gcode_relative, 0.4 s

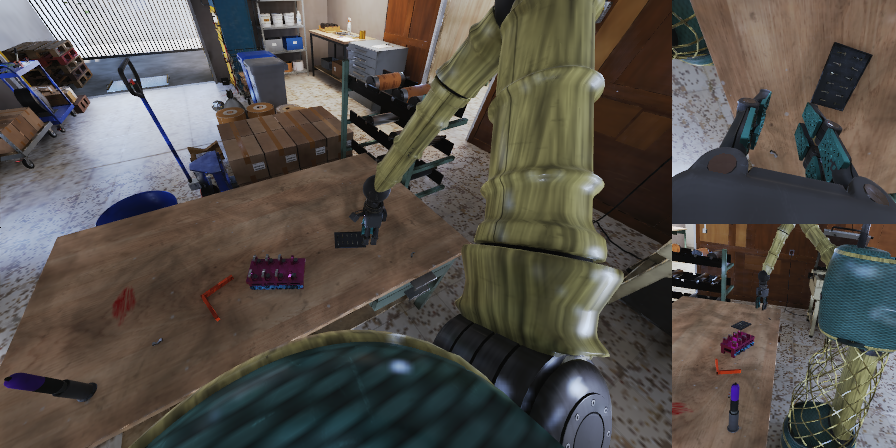R 567 -408 943, 0 0 -100, 90 -43 0, 44. Base. Head -27 47. Camera 122 -37 1615, 61 -31 -73, -45 -89 0

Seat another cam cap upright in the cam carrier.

G91 G1 X-30.9 Y-89.7 Z-0.3
